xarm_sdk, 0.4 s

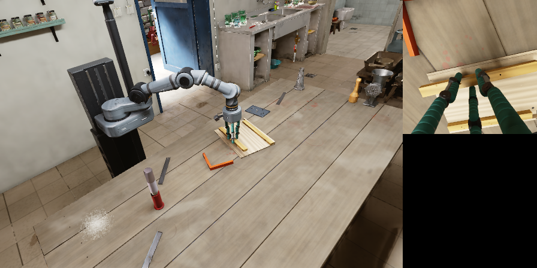R 547 428 815, 0 0 -100, -97 -22 0, 37. Base. Camera 1297 -392 1657, -64 50 -58, 67 73 -10
arm.set_servo_cartesian([546.9, 427.7, 815.3, -180.0, 0.0, -77.1])
arm.set_gripper_position(247)
base.move(0.0, 0.0, 0.0)

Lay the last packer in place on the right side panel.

arm.set_servo_cartesian([547.1, 428.1, 796.6, -180.2, 0.3, -77.0])
arm.set_gripper_position(184)
